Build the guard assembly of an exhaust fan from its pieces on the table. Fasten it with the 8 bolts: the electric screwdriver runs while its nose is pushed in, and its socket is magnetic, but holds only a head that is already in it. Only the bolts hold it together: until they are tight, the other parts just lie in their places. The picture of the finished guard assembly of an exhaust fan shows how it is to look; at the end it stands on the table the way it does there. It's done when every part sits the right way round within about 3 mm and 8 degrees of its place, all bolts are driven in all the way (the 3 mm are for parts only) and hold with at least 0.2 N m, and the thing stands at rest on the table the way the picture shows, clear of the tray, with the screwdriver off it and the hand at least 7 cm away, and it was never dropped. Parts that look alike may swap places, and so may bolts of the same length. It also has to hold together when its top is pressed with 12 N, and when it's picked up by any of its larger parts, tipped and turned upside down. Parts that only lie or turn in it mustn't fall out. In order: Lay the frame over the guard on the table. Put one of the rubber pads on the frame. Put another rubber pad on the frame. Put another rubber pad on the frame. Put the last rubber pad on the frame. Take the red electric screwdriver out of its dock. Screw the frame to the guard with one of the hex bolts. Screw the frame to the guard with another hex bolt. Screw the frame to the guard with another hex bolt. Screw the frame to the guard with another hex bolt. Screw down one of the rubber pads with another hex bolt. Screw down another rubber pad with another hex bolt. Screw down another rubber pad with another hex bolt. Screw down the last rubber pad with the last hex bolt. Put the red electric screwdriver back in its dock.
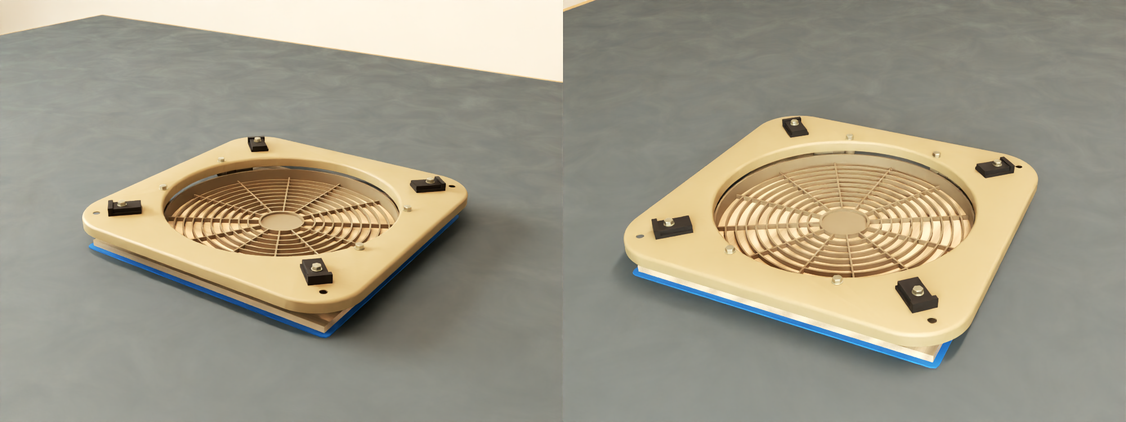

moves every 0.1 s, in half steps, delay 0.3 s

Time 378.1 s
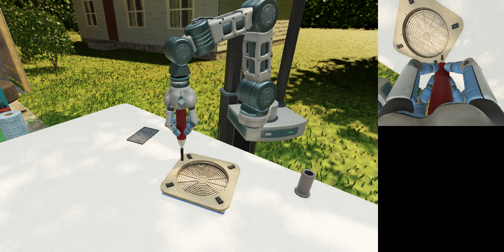C527 R491586402502600503425500566027t500480656i524500656m500525656r478500657e552499430

Ri460497471m497465478r538497474
Ri460497471m497465478r538497474
Ri460497471m497465478r538497474
Ri460497471m497465478r538497474
Ri460497471m497465478r538497474
Ri460497471m497465478r538497474
Ri460497471m497465478r538497474
Ri460497471m497465478r538497474
Ri460497471m497465478r538497474
Rt500521488i460497471m497465478r538497474
Ri460497471m497465478r538497474
Ri460497471m497465478r538497474
Ri460497470m497465478r538497474
R504502502i460497470m497465478r538497474
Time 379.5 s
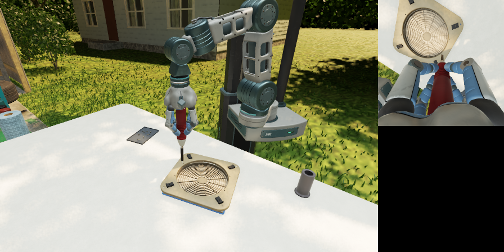C527 R491586402502600503425500566027t500480656i524500656m500525656r478500657e552499430

R508506502i460497470m497465478r538497474
R508506502i460497470m497465478r538497474
R506502501i460497470m497465478r538497474
Ri460497470m497465478r538497474
Ri460497470m497465478r538497474
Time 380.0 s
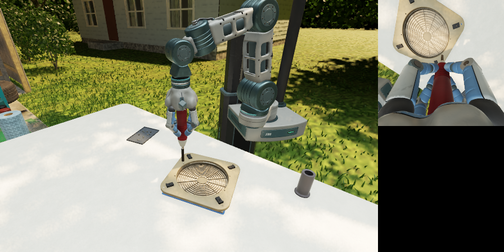C527 R492588403502600503425500566027t500480656i524500656m500525656r478500657e553499430

Ri460497470m497465478r538497474
Ri460497470m497465478r538497474
Ri460497470m497465478r538497474
Ri460497470m497465478r538497474
Ri460497470m497465478r538497474
Ri460497470m497465478r538497474
Ri460497470m497465478r538497474
Ri460497470m497465478r538497474
Ri460497470m498465478r538497474
Ri460497470m498465478r538497474
Ri460497470m498465478r538497474
Ri460497470m498465478r538497474
Ri460497471m498465478r538497475
R499498502i460497470m498465478r538497474
R499500502i460497470m498465478r538497474
Ri460497470m498465478r538497474
R502502501i460497470m498465478r538497474
R502502501i460497470m498465478r538497474
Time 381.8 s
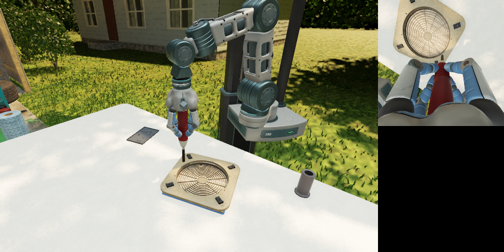C527 R493588403502600503425500566027t500480656i524500656m500525656r478500657e553499430

R500504500i460497470m498465478r538497474
Ri460497470m498465478r538497474
Ri460497470m498465478r538497474
Ri460497471m498465478r538497475
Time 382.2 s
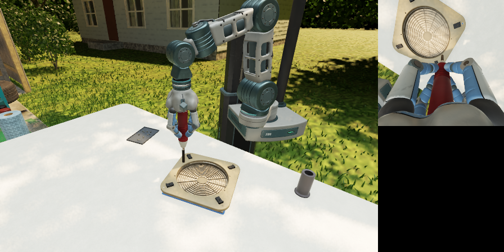C527 R493589403502600503425500566027t500480656i524500656m500525656r478500657e553499430

Ri460497471m498465478r538497475
Ri460497471m498465478r538497475
Ri460497470m498465478r538497474
Ri460497470m498465478r538497474
Ri460497470m498465478r538497474
Ri460497470m498465478r538497474
Ri460497470m498465478r538497474
R500498500i460497470m498465478r538497474
R500496500i460497470m498465478r538497474
Ri460497470m498465478r538497474
Ri460497470m498465478r538497474
Ri460497470m498465478r538497474
Ri460497470m498465478r538497474
Ri460497470m498465478r538497474
Ri460497471m498465478r538497475
Ri460497471m498465478r538497475
R501498498i460497470m498465478r538497474
Ri460497470m498465478r538496474
Ri460497470m498465478r538496474
R502498501i460497470m498465478r538496474
Ri460497470m498465478r538496474
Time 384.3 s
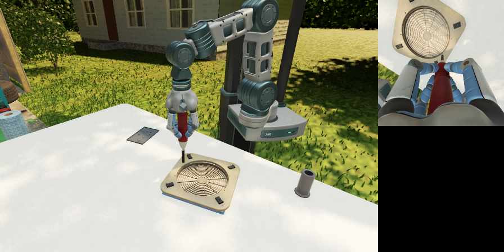C527 R493589403502600503425500566027t500480656i524500656m500525656r478500657e552499430

R501500503i460497470m498465478r538496474
Ri460497470m498465478r538496474
Ri460497470m498465478r538496474
R497500501i460497470m498465478r538496474
Ri460497470m498465478r538496474
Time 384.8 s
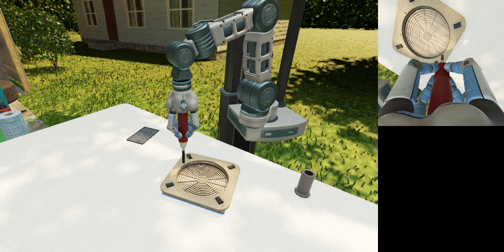C527 R493589403502600503425500566027t500480656i524500656m500525656r478500657e553499430

R499498497i460497471m499465478r538496475
Ri460497471m499465478r538496475
R504498497i460497471m499465478r538496475
Ri460497471m499465478r538496475
R502498501i460497470m499465478r538496474
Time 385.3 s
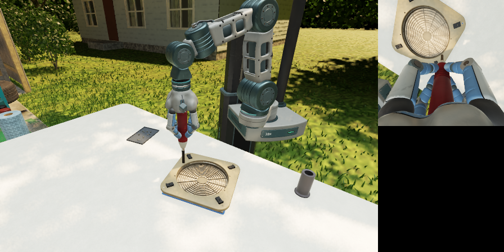C527 R492589403502600503425500566027t500480656i524500656m500525656r478500657e552499430

R499498502i460497470m499465478r538496474
Ri460497470m499465478r538496474
Ri460497471m499465478r538496475
Ri460497471m499465478r538496475
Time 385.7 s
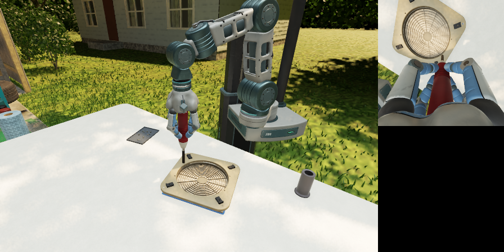C527 R493589403502600503425500566027t500480656i524500656m500525656r478500657e553499430

Ri460497471m499465478r538496474
Ri460497471m499465478r538496474e508502489
Ri460497471m499465478r538496474
R503500499i460497471m499465478r538496475
R500502500i460497470m499465478r538496474
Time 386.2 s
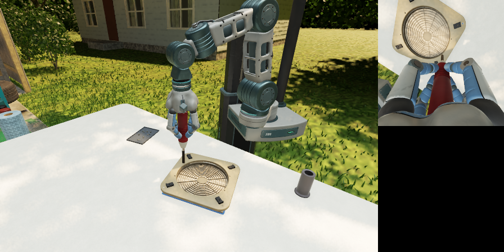C527 R493589403502600503425500566027t500480656i524500656m500525656r478500657e553499429

R500498500i460497471m499465478r538496474
Ri460497471m499465478r538496474
Ri460497471m499465478r538496474
Ri460497471m499465478r538496474
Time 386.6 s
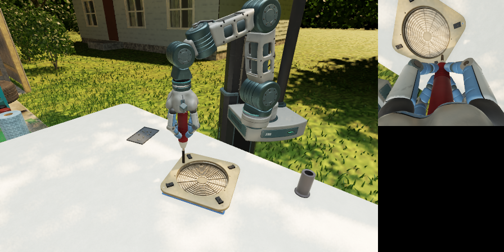C527 R493589403502600503425500566027t500480656i524500656m500525656r478500657e553499428

Ri460497471m499465478r538496474
Ri460497471m499465478r538496474
Ri460497471m499465478r538496474
Ri460497471m499465478r538496474
Ri460497471m499465478r538496474
Ri460497471m499465478r538496474
R501498503i460497471m499465478r538496474
Ri460497471m499465478r538496474
Ri460497471m499465478r538496474
R499498502i460497471m499465478r538496474
Ri460497471m499465478r538496474
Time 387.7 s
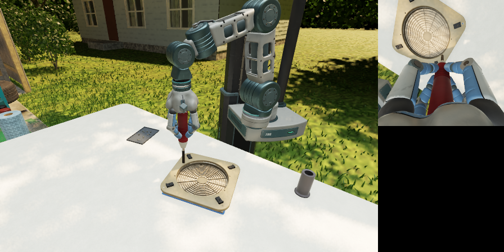C527 R493589403502600503425500566027t500480656i524500656m500525656r478500657e553499428

R497498501i460497471m499465478r538496474
R498498499t500521489i460497471m499465478r538496474
R499498497i460497471m499465478r538496474
R502500496i460497471m499465478r538496474
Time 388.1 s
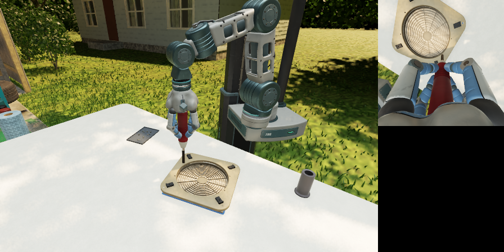C527 R492589403502600503425500566027t500480656i524500656m500525656r478500657e553499428

R504498497i460497471m499465478r538496474
R504498500i460497471m499465478r538496474
R503498504i460497471m499465478r538496474
Ri460497471m499465478r538496474
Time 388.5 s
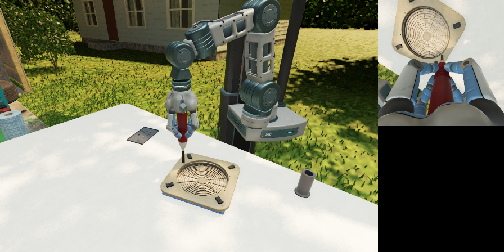C527 R492589403502600503425500566027t500480656i524500656m500525656r478500657e553499428

R498500504i460497471r538496474
R498498504i460497471r538496474
R497498501i460497471r538496474
R499498497i460497471r538496474
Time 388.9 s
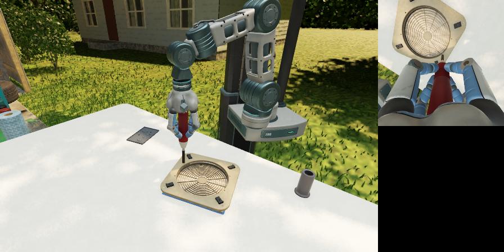C527 R493589403502600503425500566027t500480656i524500656m500525656r478500657e554499428

Ri460497471r538496474
Ri460497471r538496474
Ri460497471r538496474
Ri460497471r538496474
